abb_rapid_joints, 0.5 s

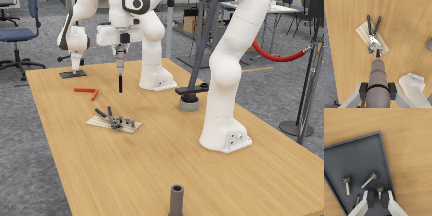R joints -13 34 -24 131 60 19 101, 432 -709 776, 13 -3 -99, -19 -98 0, 12. L joints 26 -19 16 137 6 62 -42, 382 57 1102, 0 0 -100, -98 -18 0, 32. Camera 856 1509 1522, -39 -83 -41, -91 41 4
T_ROB_R: MoveAbsJ [-12.7,34.5,-24.0,130.7,60.5,18.6,100.6], vmax, fine, tool0;
T_ROB_R: g_MoveTo 12.2;
T_ROB_L: MoveAbsJ [26.0,-19.3,16.1,137.0,6.0,61.7,-41.6], vmax, fine, tool0;
T_ROB_L: g_MoveTo 32.4;

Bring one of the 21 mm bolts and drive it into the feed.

T_ROB_R: MoveAbsJ [-11.3,32.8,-25.6,131.7,58.6,19.3,102.3], vmax, fine, tool0;
T_ROB_R: g_MoveTo 0.0;
T_ROB_L: MoveAbsJ [25.7,-17.8,16.1,135.5,5.5,61.8,-41.6], vmax, fine, tool0;
T_ROB_L: g_MoveTo 0.0;
